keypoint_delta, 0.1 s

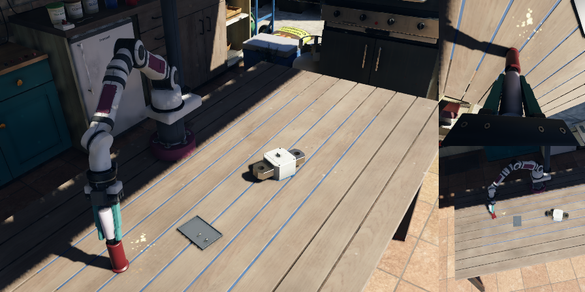R -305 739 726, 0 96 -29, 99 -4 -12, 33. Camera 860, -2 56 83, 100 4 0

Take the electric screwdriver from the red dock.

R499472500532499496467502503
